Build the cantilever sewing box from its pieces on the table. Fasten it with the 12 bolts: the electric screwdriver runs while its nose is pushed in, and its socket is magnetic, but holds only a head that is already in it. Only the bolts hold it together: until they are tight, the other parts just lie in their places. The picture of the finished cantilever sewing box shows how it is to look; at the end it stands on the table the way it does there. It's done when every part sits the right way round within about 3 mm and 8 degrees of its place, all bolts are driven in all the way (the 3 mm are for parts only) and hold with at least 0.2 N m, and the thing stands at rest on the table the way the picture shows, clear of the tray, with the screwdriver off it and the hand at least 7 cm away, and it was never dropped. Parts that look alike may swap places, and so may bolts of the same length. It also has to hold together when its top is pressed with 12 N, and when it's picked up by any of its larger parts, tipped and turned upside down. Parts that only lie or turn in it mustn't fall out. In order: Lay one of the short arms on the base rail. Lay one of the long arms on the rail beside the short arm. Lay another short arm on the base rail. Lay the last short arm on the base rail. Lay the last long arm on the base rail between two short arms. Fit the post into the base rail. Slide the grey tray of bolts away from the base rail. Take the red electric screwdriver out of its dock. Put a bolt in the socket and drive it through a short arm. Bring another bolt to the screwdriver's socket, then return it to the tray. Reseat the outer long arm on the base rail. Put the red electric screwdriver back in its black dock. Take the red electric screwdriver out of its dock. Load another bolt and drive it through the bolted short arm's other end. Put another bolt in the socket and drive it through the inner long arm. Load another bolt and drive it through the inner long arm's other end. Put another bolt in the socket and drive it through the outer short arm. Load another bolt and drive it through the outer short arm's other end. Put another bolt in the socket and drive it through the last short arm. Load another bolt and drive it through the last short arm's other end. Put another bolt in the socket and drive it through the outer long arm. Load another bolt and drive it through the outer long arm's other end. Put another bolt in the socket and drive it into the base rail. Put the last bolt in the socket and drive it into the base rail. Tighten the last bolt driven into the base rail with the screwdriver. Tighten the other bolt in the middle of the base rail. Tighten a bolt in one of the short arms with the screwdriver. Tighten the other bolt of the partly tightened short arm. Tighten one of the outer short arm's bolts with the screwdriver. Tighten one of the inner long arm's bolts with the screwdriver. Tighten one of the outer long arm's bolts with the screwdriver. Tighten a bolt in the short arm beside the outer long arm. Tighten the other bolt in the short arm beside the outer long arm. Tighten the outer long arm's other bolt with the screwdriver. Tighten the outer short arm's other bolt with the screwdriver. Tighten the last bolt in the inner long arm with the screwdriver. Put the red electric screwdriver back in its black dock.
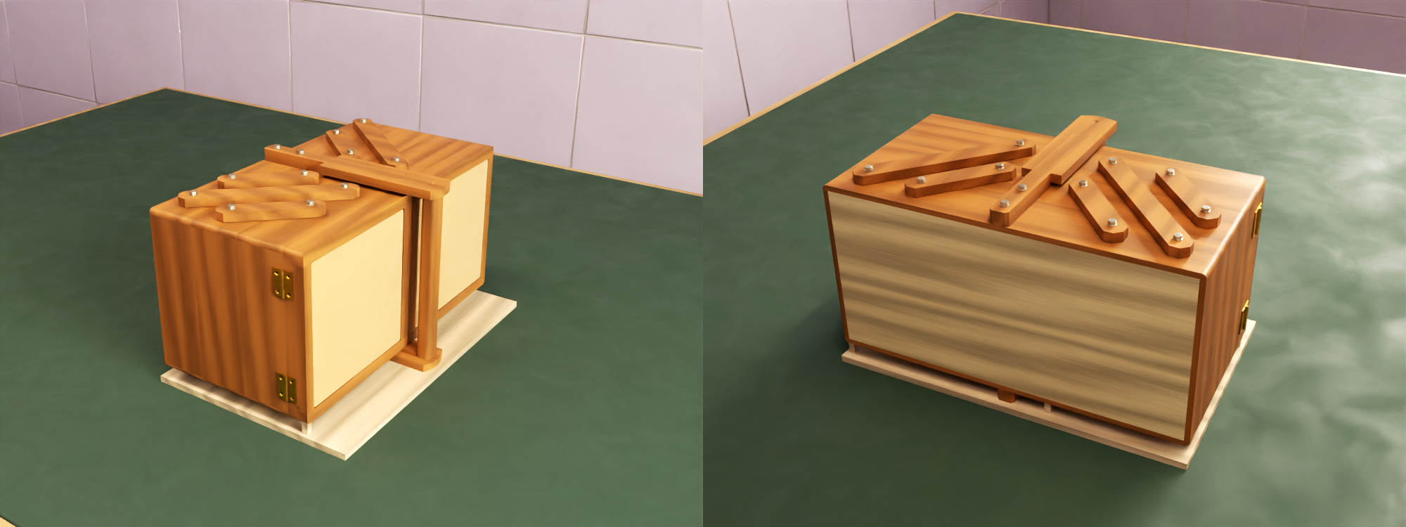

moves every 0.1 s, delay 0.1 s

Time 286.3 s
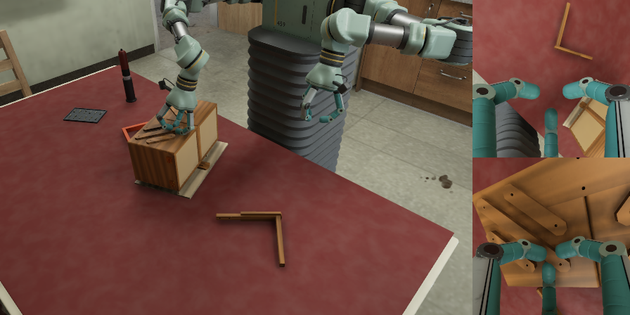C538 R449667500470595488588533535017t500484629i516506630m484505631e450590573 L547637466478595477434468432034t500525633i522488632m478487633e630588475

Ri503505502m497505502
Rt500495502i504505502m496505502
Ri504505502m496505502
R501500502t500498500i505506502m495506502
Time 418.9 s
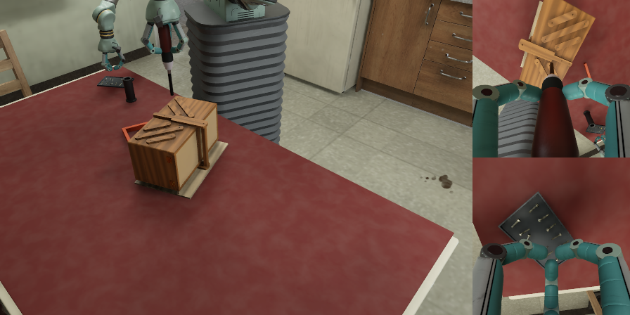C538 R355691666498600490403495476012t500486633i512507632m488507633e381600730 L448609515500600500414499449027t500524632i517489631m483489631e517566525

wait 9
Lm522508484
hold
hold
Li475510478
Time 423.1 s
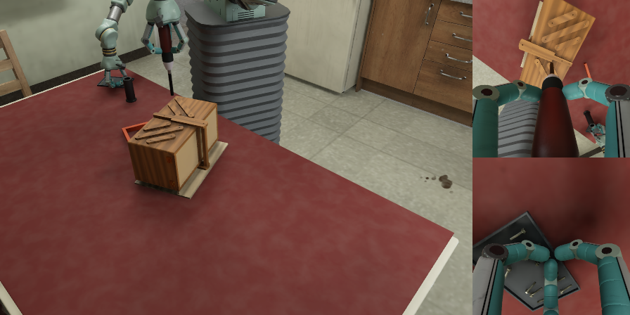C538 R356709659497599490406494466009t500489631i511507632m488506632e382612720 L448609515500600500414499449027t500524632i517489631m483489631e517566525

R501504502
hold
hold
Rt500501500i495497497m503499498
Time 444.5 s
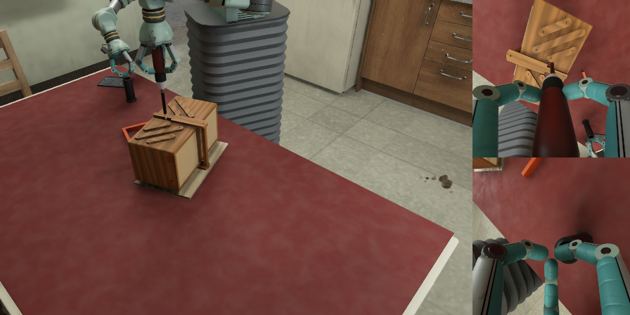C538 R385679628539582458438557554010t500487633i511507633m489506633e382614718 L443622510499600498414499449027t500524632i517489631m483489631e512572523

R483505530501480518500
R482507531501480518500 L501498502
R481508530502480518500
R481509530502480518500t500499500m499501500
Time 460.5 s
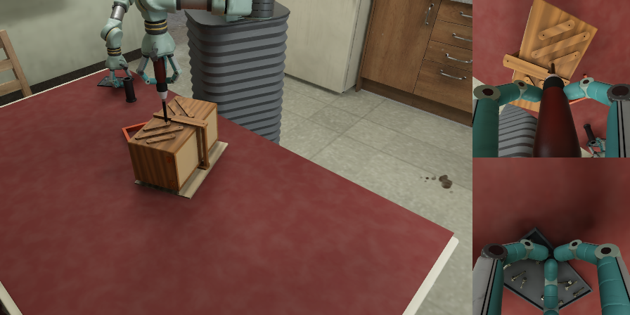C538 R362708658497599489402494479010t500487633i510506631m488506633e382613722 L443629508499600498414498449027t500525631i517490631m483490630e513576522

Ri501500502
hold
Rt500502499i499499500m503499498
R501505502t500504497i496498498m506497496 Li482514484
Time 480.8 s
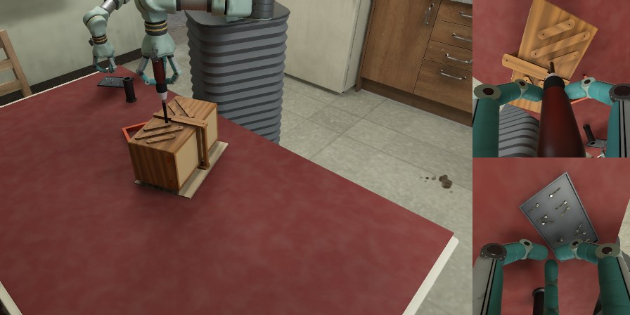C538 R353691661502599511595495529012t500486633i512507633m488507632e382613716 L443630508499600498414498448027t500527631i517491630m483492631e514576522

hold
hold
hold
hold
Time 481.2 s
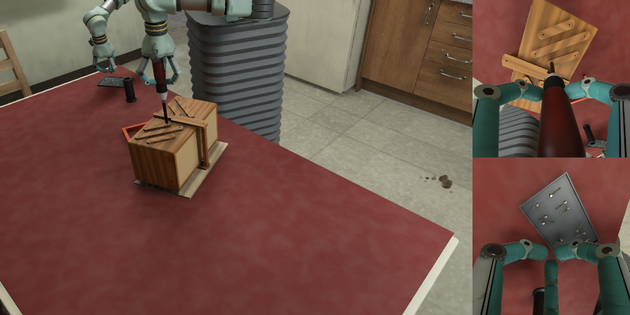C538 R353691661502599511595495529012t500486633i512507633m488507632e382613716 L443630508499600498414498448027t500527631i517491630m483492631e514577522

hold
hold
hold
Li486516488
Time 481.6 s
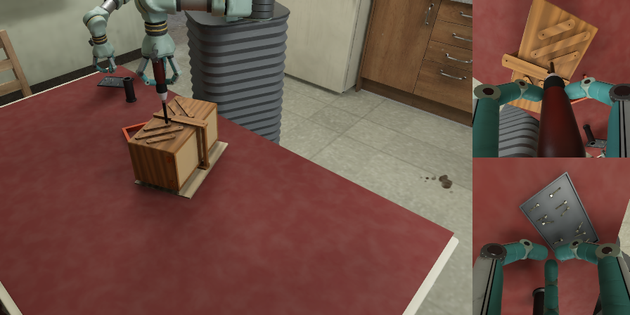C538 R353691661502599511595495529012t500486633i512507633m488507632e382613716 L443630508499600498414498448027t500527631i517491630m483492631e514577522

hold
hold
hold
hold
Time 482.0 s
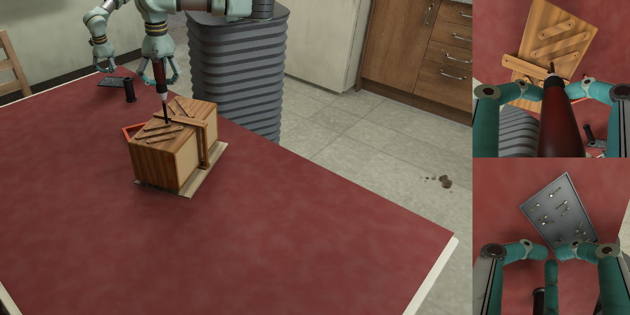C538 R353691661502599511595495529012t500486633i512507633m488507632e382613716 L443630508499600498414498448027t500527631i517491630m483492631e514577522

hold
hold
hold
hold
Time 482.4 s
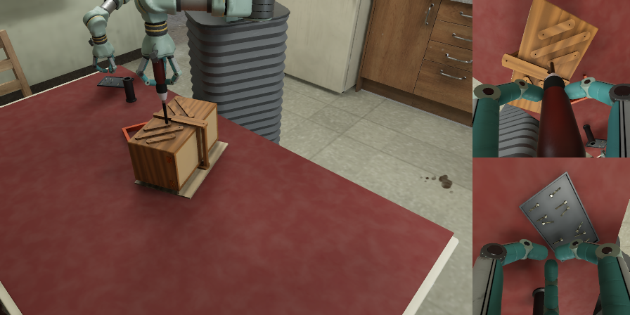C538 R353691661502599511595495529012t500486633i512507633m488507632e382613716 L443630508499600498414498448027t500527631i517491630m483492631e514577522

hold
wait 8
Lm509508493
hold
hold
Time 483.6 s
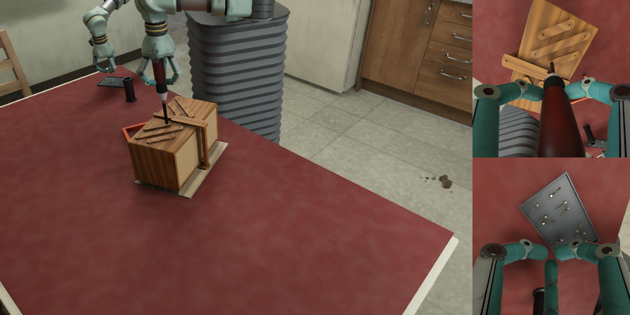C538 R353691661502599511595495529012t500486633i512507633m488507632e382613716 L443630508499600498414498448027t500527631i517491630m483492631e514577522

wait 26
L501498501
L501496502
Lt500482487
hold
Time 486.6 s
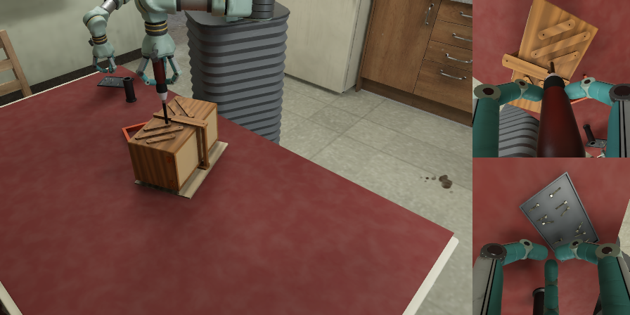C538 R353691661502599511595495529012t500486633i512507633m488507632e382613716 L443630508499600498414498448027t500527631i517491631m483492631e514577522

L500497501
Lm509509493
hold
hold
hold
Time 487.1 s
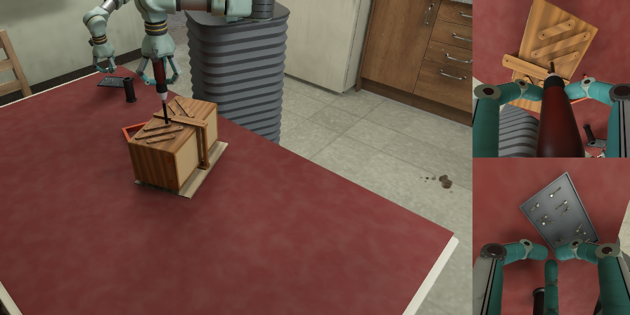C538 R353691661502599511595495529012t500486633i512507633m488507632e381613716 L443630508499600498414498448027t500527632i517491631m483492631e513576522

hold
hold
hold
hold
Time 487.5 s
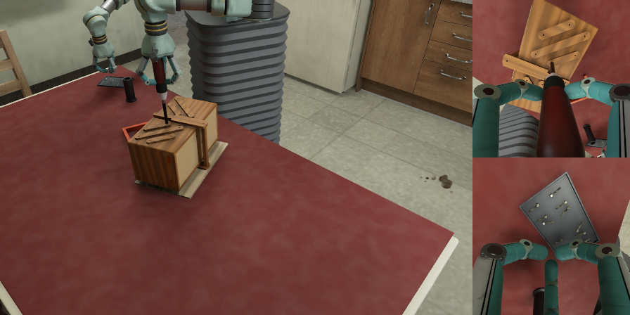C538 R353691661502599511595495529012t500486633i512507633m488507632e382613716 L443630508499600498414498448027t500527632i517491631m483492631e513576522

hold
hold
hold
hold
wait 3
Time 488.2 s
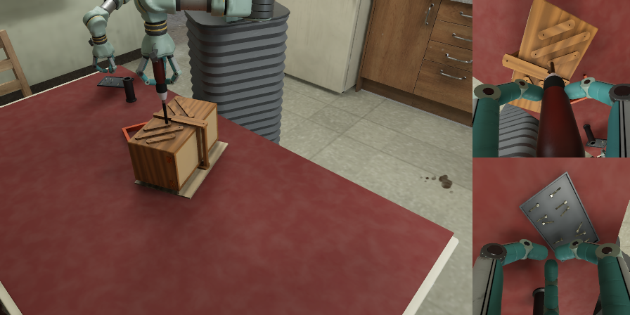C538 R353691661502599511595495529012t500486633i512507633m488507632e382613716 L443630508499600498414498448027t500527632i517491631m483492631e513576522

hold
hold
hold
hold
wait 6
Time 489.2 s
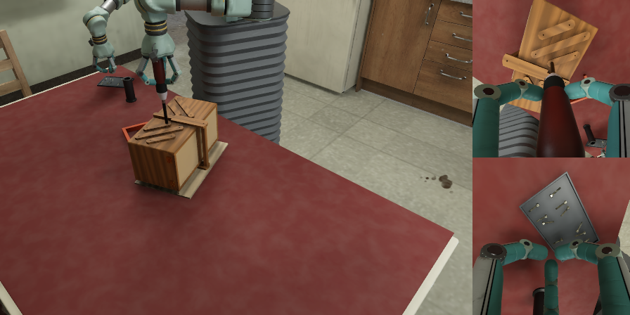C538 R353691661502599511595495529012t500486633i512507633m488507632e382613716 L443630508499600498414498448027t500527632i517491631m483492631e513576522

hold
hold
hold
hold
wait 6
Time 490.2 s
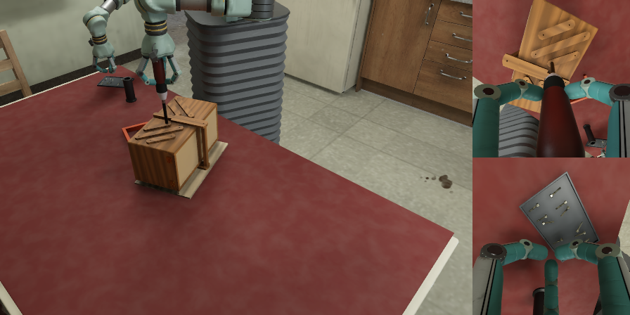C538 R353691661502599511595495529012t500486633i512507633m488507632e382613716 L443630508499600498414498448027t500527632i517491631m483492631e513576522

hold
hold
hold
hold
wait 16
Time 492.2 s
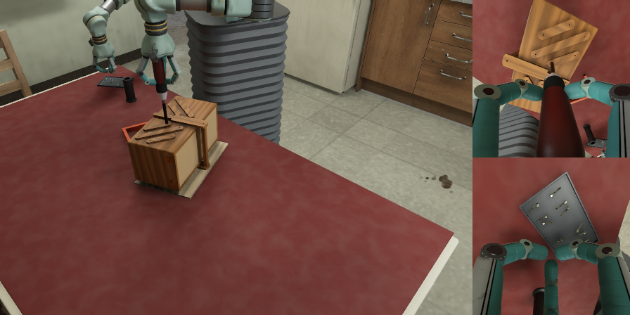C538 R353691661502599511595495529012t500486633i512507633m488507632e382613716 L443630508499600498414498448027t500527632i517491631m483492631e513576522

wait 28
R500502503500503500500 L501496502
R499506506500507500500 L501494502
R498512509500512500500 L501489502
R496517513499517500500 L500483502t500481486
R495520515499521500500 L500479502i485515486
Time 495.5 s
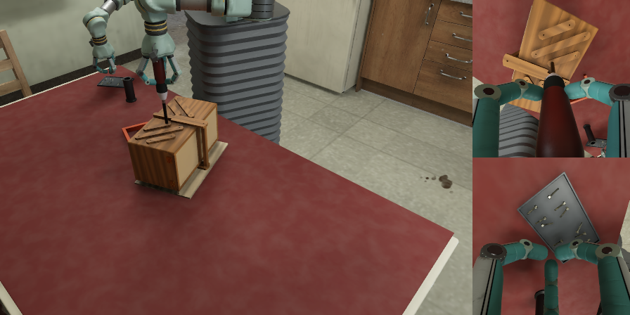C538 R353693662503599511597495524012t500486633i512507633m488507632e382614716 L443629508499600499414499448027t500527632i517491631m483492631e514576522

R494523517499523501500 L501479502t500483488
R494522515500522501500 L501484502i485516486
R495522513500519501500
R497520509500514500500 L501494501t500482487
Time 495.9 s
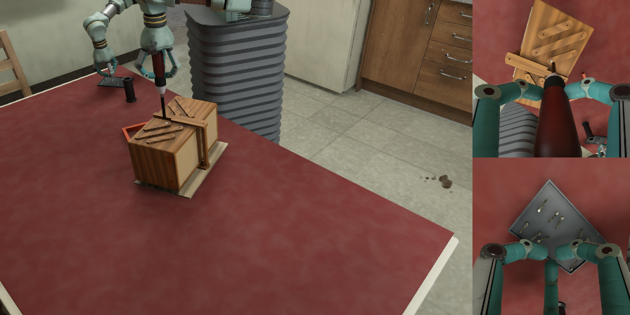C538 R351699666505599509600495503012t500486633i512507633m488507632e383619718 L443624508499600498414498448027t500527631i517491631m483492631e513574523

R499519505 Lm508509493
R500515502 Lt500482488
R501512501 Lt500483488
R501508501
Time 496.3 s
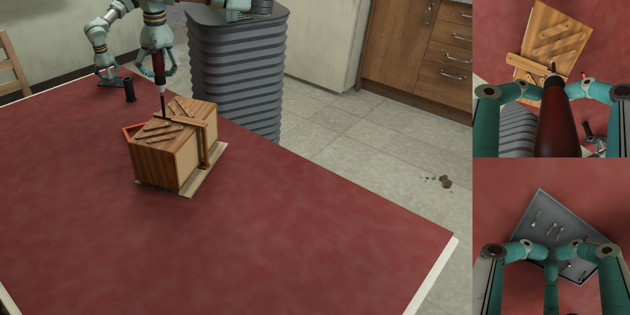C538 R350706668506599509599495491012t500486633i512507633m488507632e384623718 L443623508499600498414498448027t500527631i517491631m483492631e513574523

hold
hold
hold
hold
